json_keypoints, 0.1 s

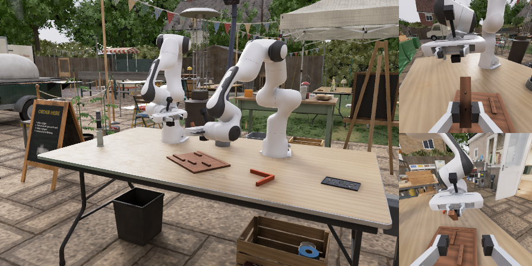R 435 -90 238, 42 90 -8, 90 -42 -5, 46. L 455 37 197, -42 -90 -10, -90 43 -1, 15. Camera 1811 738 511, -87 -44 -21, -45 89 0
{"right": {"points": [384.8, -198.8, 246.9, 405.3, -76.3, 239.4, 465.0, -104.3, 235.9]}, "left": {"points": [505.7, 145.5, 208.2, 439.3, 44.7, 196.5, 470.6, 29.9, 197.0]}}

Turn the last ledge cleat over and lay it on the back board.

{"right": {"points": [409.1, -241.9, 274.0, 426.7, -118.8, 258.1, 491.3, -150.4, 249.5]}, "left": {"points": [484.4, 143.2, 204.8, 425.3, 47.0, 162.6, 443.2, 38.0, 163.1]}}
